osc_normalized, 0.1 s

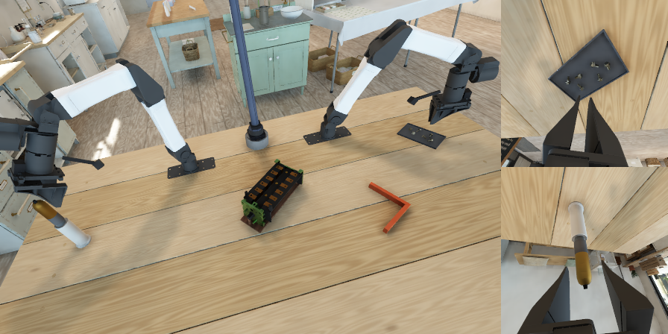R 278 -641 202, 35 -52 -78, 83 56 0, 56. L 201 654 75, 7 16 -98, -92 38 0, 16. Camera 820 -148 682, -70 9 -70, 23 97 -11

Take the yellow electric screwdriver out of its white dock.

[-0.003, -0.016, -0.023, 0.001, 0.001, -0.007, -0.50, 0.000, 0.000, 0.000, 0.000, 0.000, 0.000, 0.58]
